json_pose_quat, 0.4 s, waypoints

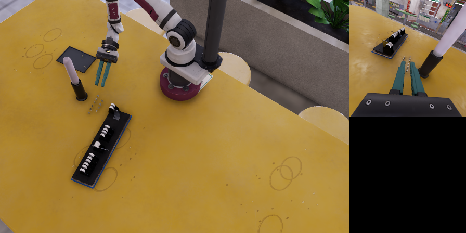R 231 -227 823, 85 39 -36, 47 -86 17, 13. Camera 673 495 1875, -41 -32 -85, -62 79 0
{"arm": {"position": [0.231, -0.227, 0.823], "rotation": [0.068, -0.786, -0.251, -0.561], "gripper": 0.013}}

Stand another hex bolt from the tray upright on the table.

{"arm": {"position": [0.217, -0.226, 0.850], "rotation": [0.008, -0.717, -0.470, -0.514], "gripper": 0.011}}
